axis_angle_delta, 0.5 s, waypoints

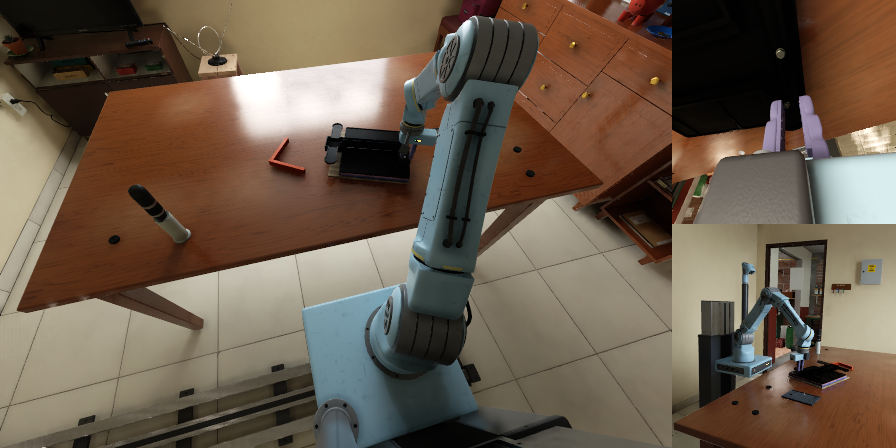R 562 -197 64, -6 2 -100, -37 -93 1, 16. Base. Camera 7 168 628, 52 -13 -84, -24 -97 0

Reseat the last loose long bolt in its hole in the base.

position: 0.0 0.2 0.0; rotation: 0.96 -0.06 -0.26 0.2; gripper: 1.4
base: 0.0 0.0 0.0
